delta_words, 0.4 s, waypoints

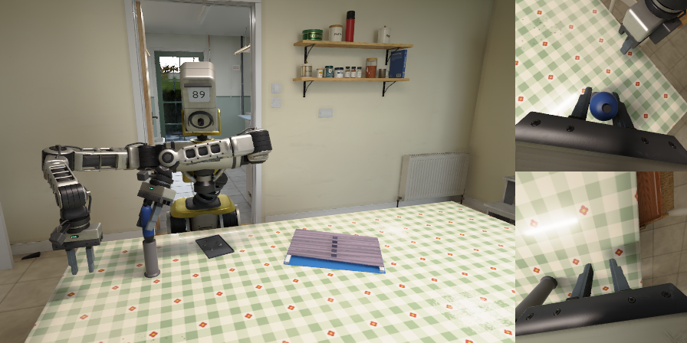R -481 471 765, 0 100 1, -96 0 -26, 30. L -335 385 861, -29 87 -40, -81 0 59, 34. Base. Camera 554, 0 25 97, 100 0 0

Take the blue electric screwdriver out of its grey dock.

R right 8 up 2 ccw 2 open 2 L up 70 tipaway 0 close 34 B501500500
